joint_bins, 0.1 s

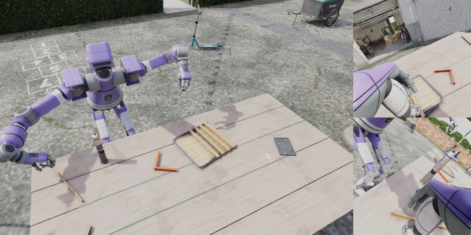R joints 98 70 -55 61 114 -104 -100, 462 -463 97, 0 0 -100, -8 100 0, 38, tips 15 20 125, 24 73 125, 6 74 125, -10 40 66. L joints 97 100 -33 110 109 -72 16, 430 391 312, 7 -23 -97, -99 8 -9, 24, tips 15 -27 124, 24 -66 125, 7 -67 125, -10 -40 66. Torso joints 308. Base. Camera 1453 -184 1063, -68 36 -64, 47 88 -1

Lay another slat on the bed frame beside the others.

128 128 128 127 128 128 128 101 128 128 128 128 128 128 128 128 128 128 128 128 128 128 128 128 128 128 128 63 128 128 128 128 128 128 128 128 128 128 128 128 128 127 120 138
